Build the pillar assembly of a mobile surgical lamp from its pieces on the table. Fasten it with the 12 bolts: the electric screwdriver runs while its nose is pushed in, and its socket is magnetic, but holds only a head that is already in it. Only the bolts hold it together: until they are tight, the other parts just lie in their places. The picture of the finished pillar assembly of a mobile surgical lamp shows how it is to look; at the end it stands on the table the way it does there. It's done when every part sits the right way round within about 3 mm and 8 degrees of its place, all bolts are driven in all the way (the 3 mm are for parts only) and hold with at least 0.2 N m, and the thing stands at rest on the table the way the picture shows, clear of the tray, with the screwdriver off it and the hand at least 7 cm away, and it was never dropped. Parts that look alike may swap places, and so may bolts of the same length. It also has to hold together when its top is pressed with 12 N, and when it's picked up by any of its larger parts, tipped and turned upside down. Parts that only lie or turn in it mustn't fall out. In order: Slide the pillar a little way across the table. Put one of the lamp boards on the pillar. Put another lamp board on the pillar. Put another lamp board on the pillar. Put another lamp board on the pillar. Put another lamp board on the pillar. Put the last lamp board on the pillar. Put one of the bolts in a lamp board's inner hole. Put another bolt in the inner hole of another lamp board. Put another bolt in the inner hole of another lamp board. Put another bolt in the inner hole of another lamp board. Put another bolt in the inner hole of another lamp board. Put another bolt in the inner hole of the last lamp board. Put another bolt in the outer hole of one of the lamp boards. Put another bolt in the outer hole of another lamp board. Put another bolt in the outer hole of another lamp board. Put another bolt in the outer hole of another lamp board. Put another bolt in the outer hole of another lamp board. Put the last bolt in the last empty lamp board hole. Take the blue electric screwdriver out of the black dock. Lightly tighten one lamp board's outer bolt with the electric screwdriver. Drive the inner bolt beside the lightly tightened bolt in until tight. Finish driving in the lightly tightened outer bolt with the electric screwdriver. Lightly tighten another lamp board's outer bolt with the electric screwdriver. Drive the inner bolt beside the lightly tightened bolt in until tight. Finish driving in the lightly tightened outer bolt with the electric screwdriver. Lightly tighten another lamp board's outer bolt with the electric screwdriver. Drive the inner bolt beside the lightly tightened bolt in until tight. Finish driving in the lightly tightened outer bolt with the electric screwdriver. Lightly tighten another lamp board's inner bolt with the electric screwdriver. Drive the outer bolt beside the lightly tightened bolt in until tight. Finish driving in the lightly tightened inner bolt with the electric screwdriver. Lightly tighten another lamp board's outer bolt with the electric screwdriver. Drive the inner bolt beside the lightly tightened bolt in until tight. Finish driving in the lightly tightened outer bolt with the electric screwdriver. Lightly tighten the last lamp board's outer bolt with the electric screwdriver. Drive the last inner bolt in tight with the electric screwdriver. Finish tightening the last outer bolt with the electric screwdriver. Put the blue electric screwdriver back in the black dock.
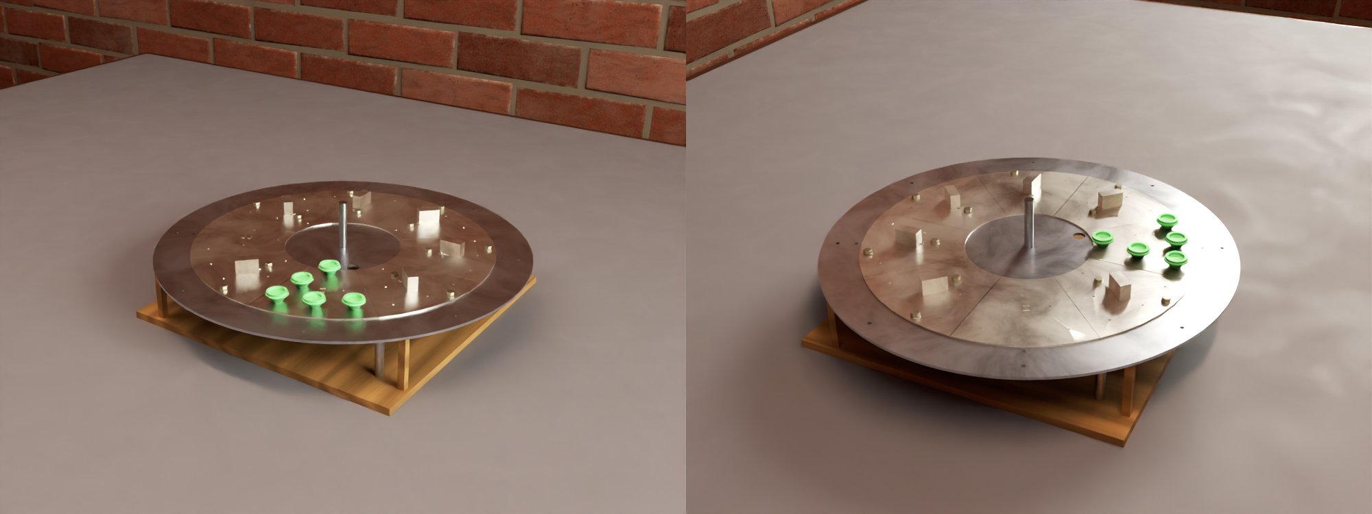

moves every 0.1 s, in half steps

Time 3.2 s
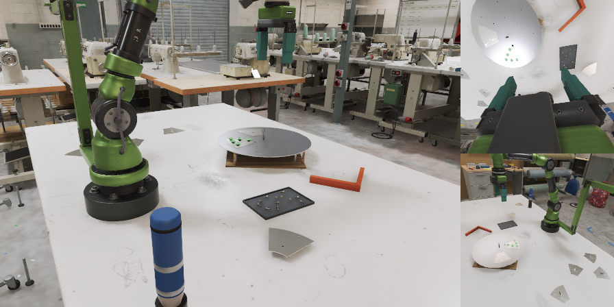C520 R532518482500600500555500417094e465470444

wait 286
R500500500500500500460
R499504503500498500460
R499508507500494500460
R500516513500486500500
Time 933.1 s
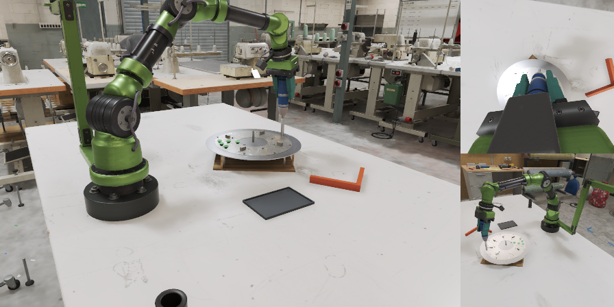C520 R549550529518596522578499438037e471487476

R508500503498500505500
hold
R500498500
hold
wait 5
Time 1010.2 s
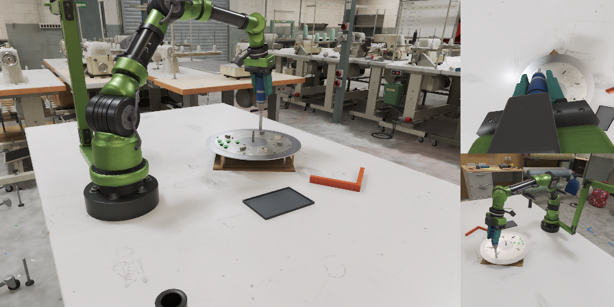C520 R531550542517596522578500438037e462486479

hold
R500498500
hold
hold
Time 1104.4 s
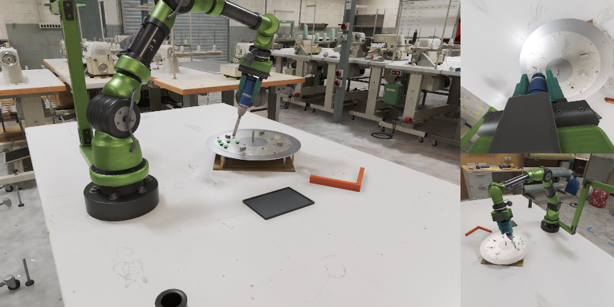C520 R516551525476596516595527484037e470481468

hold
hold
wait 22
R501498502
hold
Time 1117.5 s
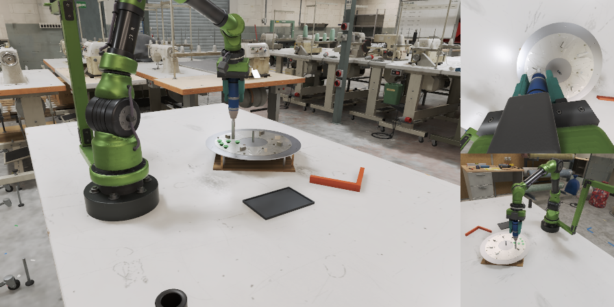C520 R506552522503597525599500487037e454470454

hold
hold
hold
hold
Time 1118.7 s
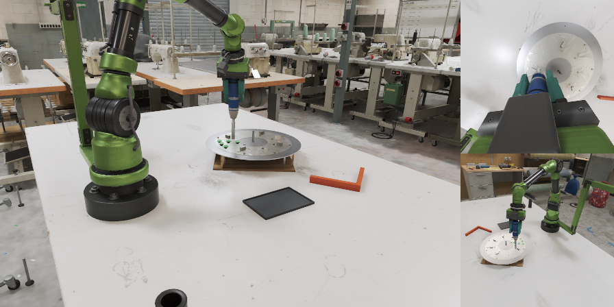C520 R506552522504597525599500486037e454470454

hold
hold
hold
hold
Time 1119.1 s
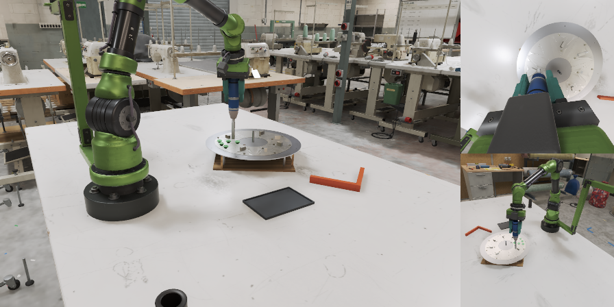C520 R506552522504597525599500486037e454470454

hold
hold
hold
R499506498
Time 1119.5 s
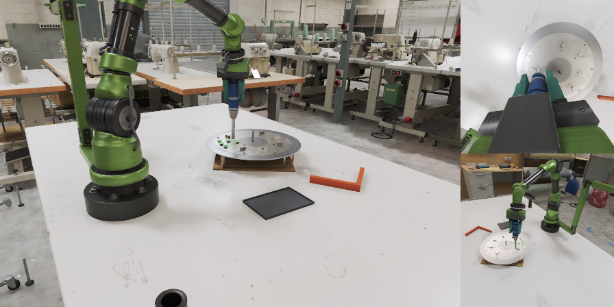C520 R506552522504597525599500486037e454470454

R499498498
R500496500
R500498500
R500498500
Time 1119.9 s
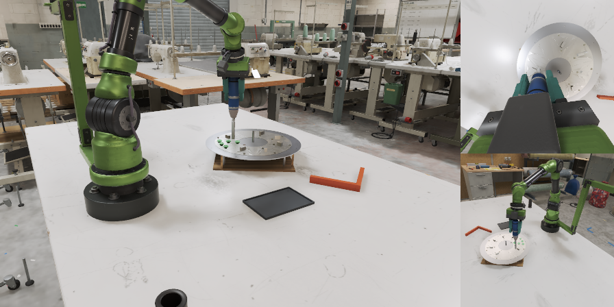C520 R506551522504597525599500486037e453470453

R499496498
R499494498
hold
hold
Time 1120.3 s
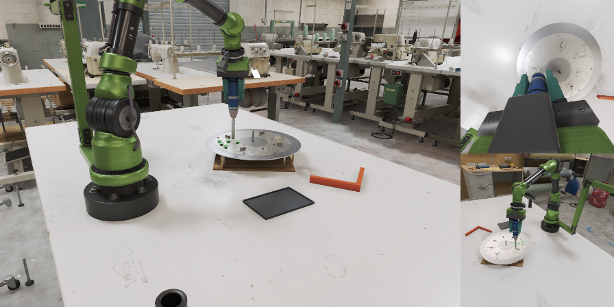C520 R506551522504597526599500486037e453470453

R500492500
R501492502
hold
R500494500
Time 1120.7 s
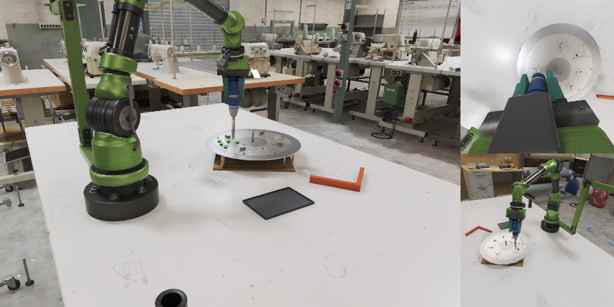C520 R506550522504597525599500485037e453470453

hold
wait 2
R500496500
hold
R500494500
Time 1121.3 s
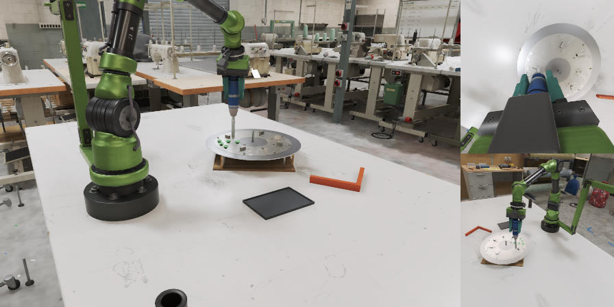C520 R506550522504597525599500486037e453470453

hold
hold
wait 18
R501494497
R499488498
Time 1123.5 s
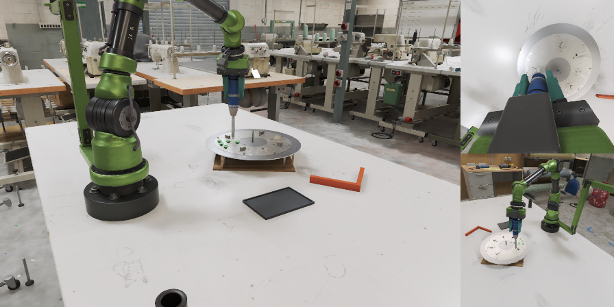C520 R506549522504597525599500486037e453469453

R489484501
R472484502
R455488504
R446494504
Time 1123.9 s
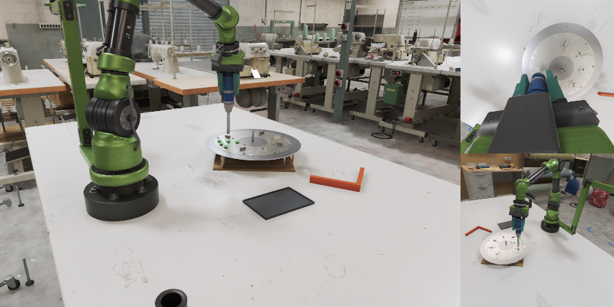C520 R500546522504597525599500485037e451468450

R454504502
R471510501
R487512500
R494508501
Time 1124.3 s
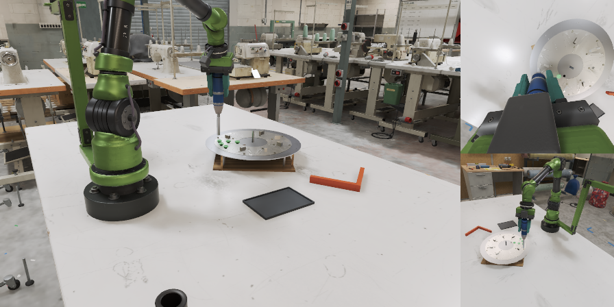C520 R493548522504597525599500485037e448467448

R500504500
hold
hold
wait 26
R498500501
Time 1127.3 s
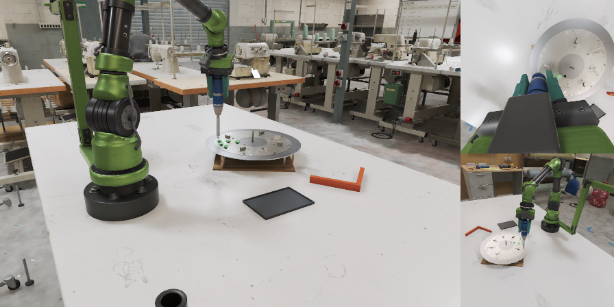C520 R494549522504597525599500486037e449467448

R498502501
R499504498
R499506498
R500506500
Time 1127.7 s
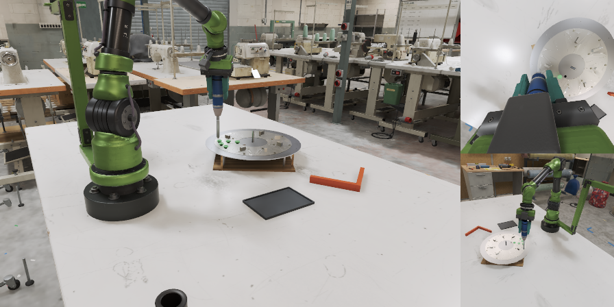C520 R493550522504597525599500485037e449468448

R500506500
R499508498
R499510498
R499512498
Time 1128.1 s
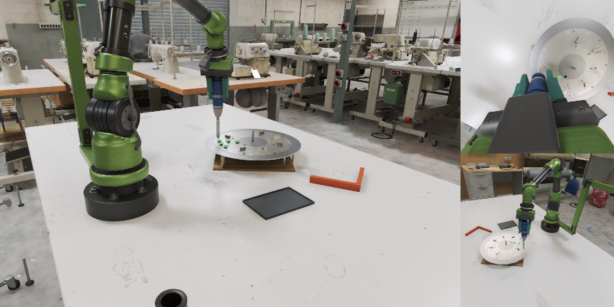C520 R493551522504597525599500485037e449468448

hold
R500510500
hold
R502510499
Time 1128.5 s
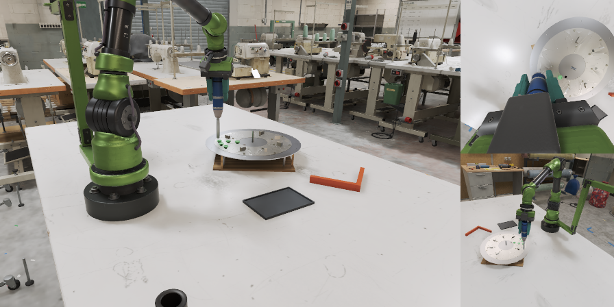C520 R493551522504597525599500485037e449468449

hold
R499510498
hold
hold
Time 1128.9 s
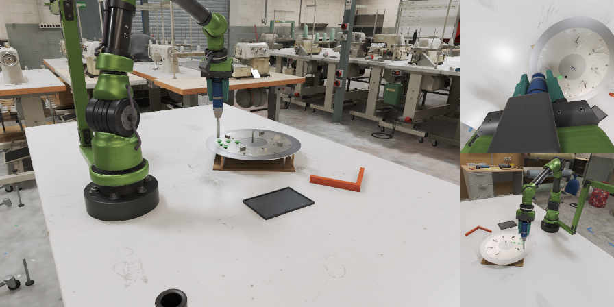C520 R493552522504597525599500485037e449468449

R500510500
hold
hold
hold
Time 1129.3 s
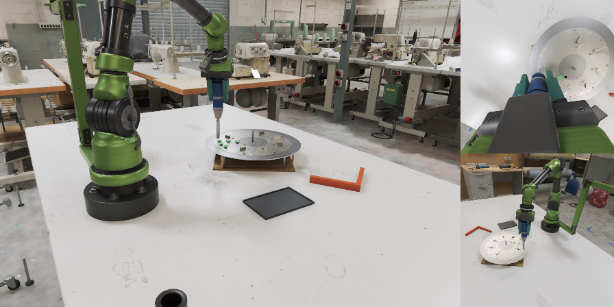C520 R493552522503597525599500486037e449468449

hold
hold
hold
hold
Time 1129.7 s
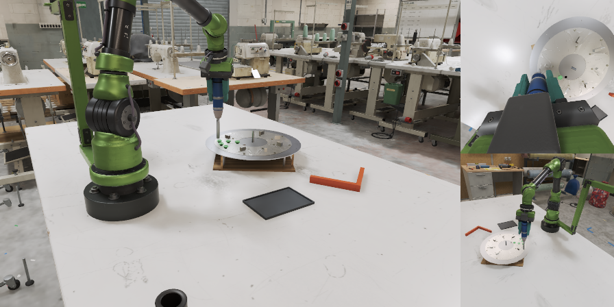C520 R493552522503597525599500486037e449468449

hold
hold
hold
hold
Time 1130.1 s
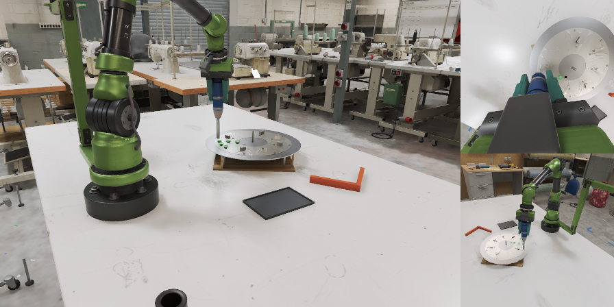C520 R493552522503597525599500486037e449468449

hold
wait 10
R500504500
R499498498
R497496499
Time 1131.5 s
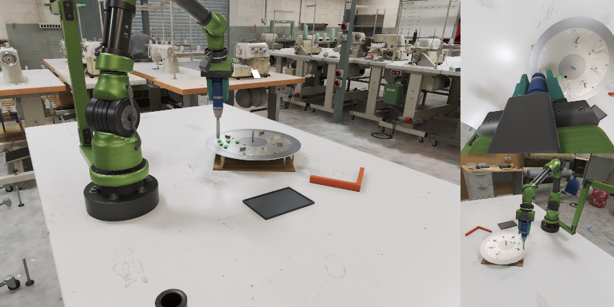C520 R493551522504597525599500486037e449468449

R497498499
R499496498
R499494498
hold
